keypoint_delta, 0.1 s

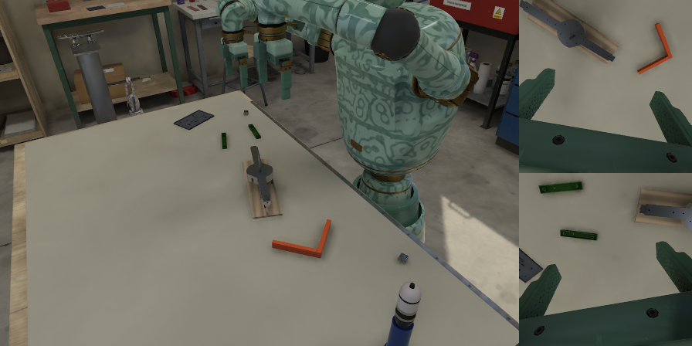R -100 496 1270, 0 100 0, 44 0 -90, 110. L 17 398 949, 0 100 0, 44 0 -90, 110. Base. Camera 779, -3 57 82, 100 5 0

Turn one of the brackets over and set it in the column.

R500500500 L501501499501499500500500500 B500500500
